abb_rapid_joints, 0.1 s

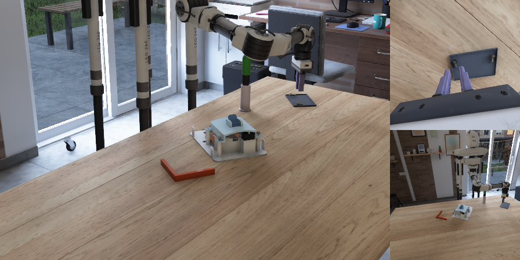R joints 17 77 -98 114 75 -89 -130, 571 290 80, 0 0 -100, -73 68 0, 20. Torso joints 689. Base. Camera 1583 -1710 779, -57 73 -37, 79 61 0
MoveAbsJ [17.3,76.9,-97.6,113.5,75.1,-88.6,-129.7], vmax, fine, tool0;
g_MoveTo 20.4;
Set_torso [688.7];
Set_base [0.0,0.0,0.0];

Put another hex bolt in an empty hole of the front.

MoveAbsJ [17.4,75.9,-99.0,112.8,73.5,-87.5,-130.1], vmax, fine, tool0;
Set_base [0.0,-0.2,0.0];
